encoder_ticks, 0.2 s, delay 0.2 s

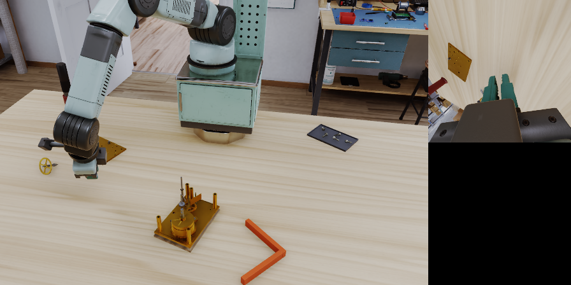R joints 21 60 4 82 -28 62 -108, 440 -264 107, -43 -23 -87, 84 25 -48, 11. Camera 1126 196 719, -81 -16 -56, -19 98 0
2291,2727,2093,2981,1735,2755,814,11

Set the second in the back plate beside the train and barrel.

2348,2822,2045,2843,1667,2851,685,11
